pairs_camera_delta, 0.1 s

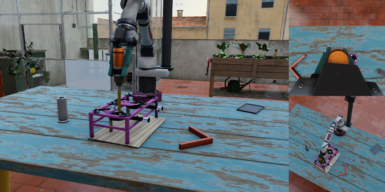R -85 -74 773, -17 97 -18, -93 -10 35, 34. Camera 364, 1 -97 -24

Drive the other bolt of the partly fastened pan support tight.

position x=+1 y=+3 z=+1 rotation rx=+0.1 ry=+0.0 rz=-0.1 grip=-34
